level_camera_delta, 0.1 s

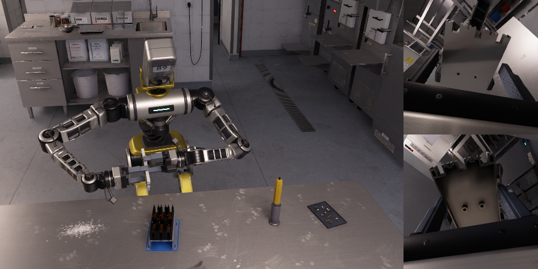R -228 873 1235, 96 0 28, -14 87 48, 83. L -223 855 1272, -96 0 -27, -13 87 48, 100. Base. Camera 1864, 0 49 87, 100 0 0

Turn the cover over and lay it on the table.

R500500500500500500490 L500500500499500500500 B500500500
